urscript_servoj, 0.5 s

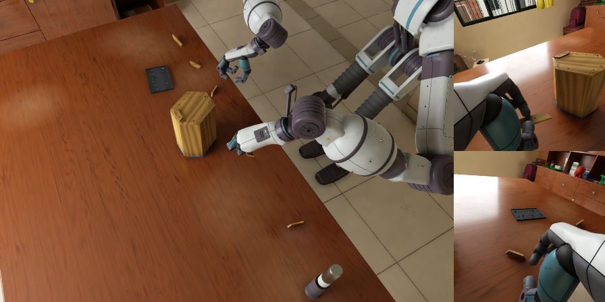R joints 69 45 -67 133 11 -104 121, 595 -129 42, 26 22 -94, 69 -73 2, 12, tips 24 35 133, 26 80 136, 9 55 92. L joints 57 49 -17 115 56 -77 36, 718 272 174, -1 -33 -94, -100 5 -1, 2, tips 25 -43 133, 27 -74 135, 8 -55 79. Torso joints 412. Base. Camera 994 772 1008, -21 -51 -83, -92 38 1
servoj([1.2020, 0.7905, -1.1781, 2.3180, 0.1911, -1.8198, 2.1068]) # right
rq_move(230) # right
set_thumb([0.024, 0.035, 0.133]) # right
set_index([0.026, 0.080, 0.136]) # right
set_middle([0.009, 0.055, 0.092]) # right
servoj([0.9914, 0.8505, -0.2919, 2.0031, 0.9799, -1.3457, 0.6355]) # left
rq_move(252) # left
set_thumb([0.025, -0.043, 0.133]) # left
set_index([0.027, -0.074, 0.135]) # left
set_middle([0.008, -0.055, 0.079]) # left
set_torso([0.412])
set_base([0.000, 0.000, 0.0000])

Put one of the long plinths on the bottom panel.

servoj([1.2017, 0.7914, -1.1773, 2.3180, 0.1925, -1.8178, 2.1068]) # right
set_thumb([0.024, 0.036, 0.133]) # right
servoj([1.2618, 0.7019, -0.4270, 1.7956, 1.2124, -1.4508, 0.2942]) # left
rq_move(255) # left
set_thumb([0.026, -0.047, 0.132]) # left
set_index([0.028, -0.070, 0.133]) # left
